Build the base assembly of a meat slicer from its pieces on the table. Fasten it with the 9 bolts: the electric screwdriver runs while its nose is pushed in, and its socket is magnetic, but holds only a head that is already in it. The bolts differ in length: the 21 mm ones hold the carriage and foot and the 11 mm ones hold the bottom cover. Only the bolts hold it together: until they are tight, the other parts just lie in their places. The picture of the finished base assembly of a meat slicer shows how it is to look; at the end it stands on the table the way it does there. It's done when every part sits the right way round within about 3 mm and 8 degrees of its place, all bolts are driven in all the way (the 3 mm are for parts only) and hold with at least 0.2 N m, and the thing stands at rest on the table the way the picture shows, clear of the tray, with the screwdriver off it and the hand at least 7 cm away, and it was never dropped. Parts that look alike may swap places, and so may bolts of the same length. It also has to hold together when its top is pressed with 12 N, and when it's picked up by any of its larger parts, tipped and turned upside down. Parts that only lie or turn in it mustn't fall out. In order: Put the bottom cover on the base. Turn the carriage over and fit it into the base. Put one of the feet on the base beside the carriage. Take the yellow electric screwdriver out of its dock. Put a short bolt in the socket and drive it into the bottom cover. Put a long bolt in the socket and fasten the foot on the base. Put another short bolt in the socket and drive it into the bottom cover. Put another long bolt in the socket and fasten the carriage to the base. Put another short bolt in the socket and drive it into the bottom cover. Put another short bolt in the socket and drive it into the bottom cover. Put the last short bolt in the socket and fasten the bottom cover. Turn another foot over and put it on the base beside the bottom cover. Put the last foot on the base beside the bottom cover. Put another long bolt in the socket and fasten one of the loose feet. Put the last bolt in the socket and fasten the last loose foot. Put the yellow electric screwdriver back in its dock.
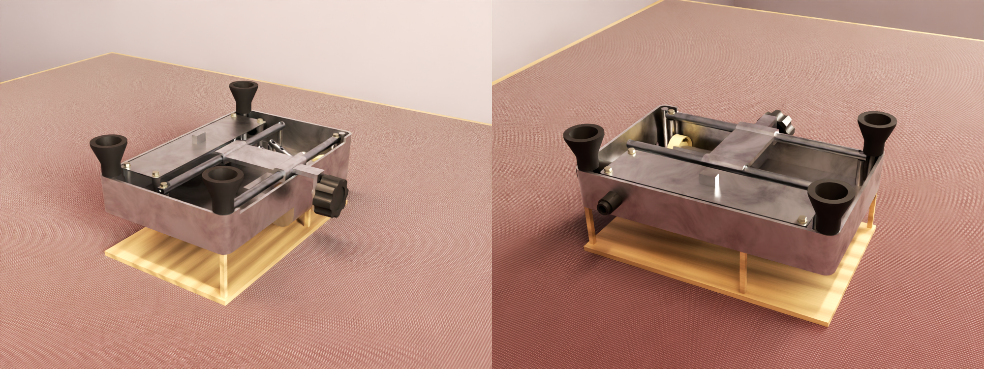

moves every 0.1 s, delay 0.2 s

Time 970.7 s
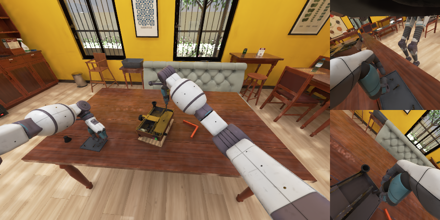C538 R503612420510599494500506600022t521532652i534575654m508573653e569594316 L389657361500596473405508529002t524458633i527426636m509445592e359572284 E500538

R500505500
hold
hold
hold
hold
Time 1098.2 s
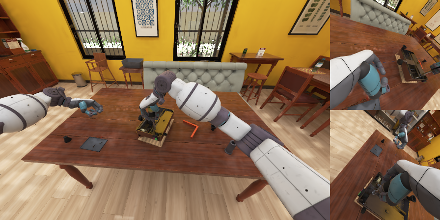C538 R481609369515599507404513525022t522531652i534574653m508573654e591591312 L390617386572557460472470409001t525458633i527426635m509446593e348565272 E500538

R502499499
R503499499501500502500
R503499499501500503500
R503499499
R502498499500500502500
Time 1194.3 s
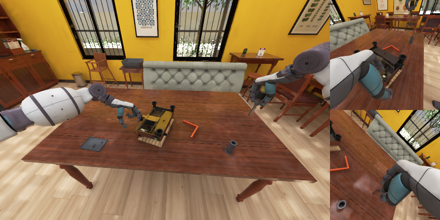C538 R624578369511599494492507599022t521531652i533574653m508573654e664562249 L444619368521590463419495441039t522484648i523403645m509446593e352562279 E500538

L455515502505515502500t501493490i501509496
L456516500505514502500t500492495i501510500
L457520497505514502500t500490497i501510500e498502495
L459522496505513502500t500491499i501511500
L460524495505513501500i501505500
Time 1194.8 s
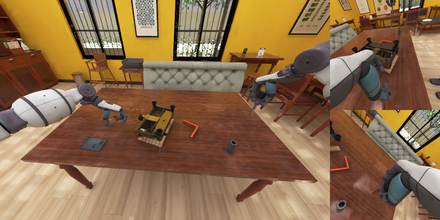C538 R624578369511599494492507599022t521531652i533574653m508573654e664562249 L421627369509594468407497464019t524472634i526418636m509446593e351564276 E500538

L460526494505513501500t500494500i500504500
L459524494505513501500t500492500i500502500
L459524493505512501500t500501500e498503495
L459525491504512500500t500501499i500504499m500500499
L459525491505512500500t501499498i501505497m500501496
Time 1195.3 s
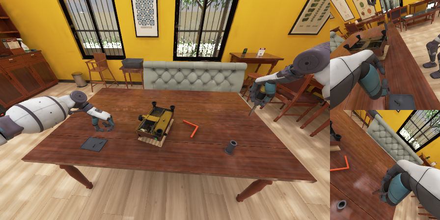C538 R624579369511599494492507599022t521531652i533574653m508573654e664562249 L399641366502597476401499486006t524462633i527425636m509446593e350567273 E500538

L464526491504511500500t501495498i501506497
L469524492503510500500t501495498m500500496
L477521494503507500500t500496499m500500496e501504500
L484518496502505501500t499501502i499494503m500500499
L491512498501503501500t499499503m500500506
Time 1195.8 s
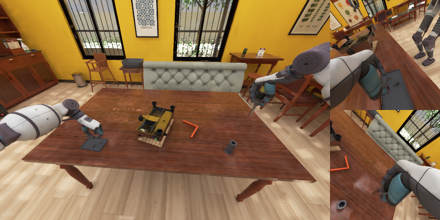C538 R624579369511599494492507599022t521531652i533574653m508573654e664563249 L382652363500598483400501503000t525459631i528432633m509446588e350571272 E500538

L497509498t499499502
L499505499m500500503
Lm500499501
hold
hold
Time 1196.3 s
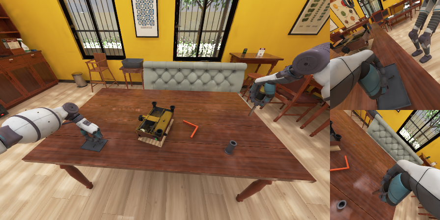C538 R624579369511599494492507599022t521531652i533574653m508573654e664563249 L379658362499599484400500507001t524458633i527426636m509446592e350572272 E500538

hold
Rt503520495
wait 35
Rm500496498
hold
hold
hold
hold
hold
hold
L500501498
L500503496
L499506492
L498509489501500500500
L498511489
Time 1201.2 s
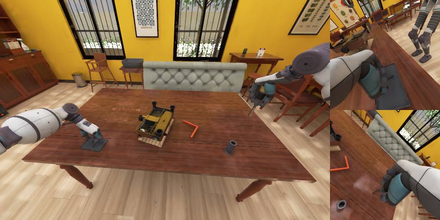C538 R624579369511599494492507599022t521531652i533574653m508573654e664563249 L379659361499599484400500507002t524457633i527426636m509445593e349573271 E500538

L499510493
L500509496
L500507499
L500505501
hold
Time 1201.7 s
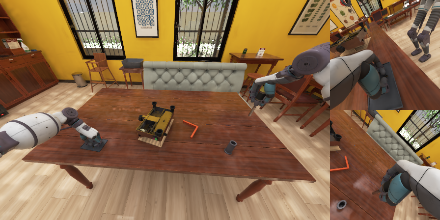C538 R624579369511599494492507599022t521531652i533574653m508573654e664563249 L379664357499599485400500507002t524457633i527426636m509445593e348574268 E500538

hold
hold
Lt501501500
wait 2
Li500500499
Rt502520494
hold
L500501499
Rt502520495 L500502499t499500500
Li500500501
Lt499500501
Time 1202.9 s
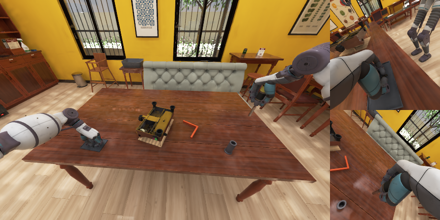C538 R624579369511599494492507599022t521531652i533574653m508573654e664563249 L379665357499599485400500507002t524458633i527426635m509445593e349575268 E500538

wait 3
Lt500499501i500501501
Lt500496500i500505500
hold
L500502500t500496500i501505500
Lt500497500i501505500
Lt500497500
Lt500497500
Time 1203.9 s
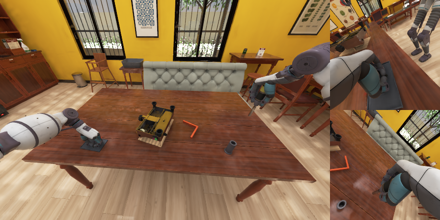C538 R624579369511599494492507599022t521531652i533574653m508573654e664563249 L379665357499599485400500507000t524453633i528431635m509445593e349575268 E500538

Lt500501500
Lt500499499i500502499m500500498
Li500503498m500501496
Lt500497499
Lm500500496
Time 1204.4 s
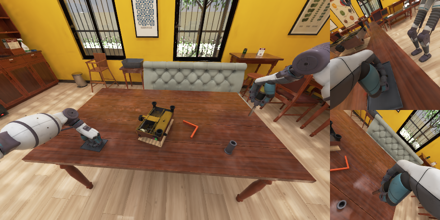C538 R624579369511599494492507599022t521531652i533574653m508573654e664563249 L379665357499599485400500507000t524452633i528434635m509445592e349575268 E500538

Lm500500496
Lt501498499m500500496
Lm500500497
L500498500m500499498
L500495500
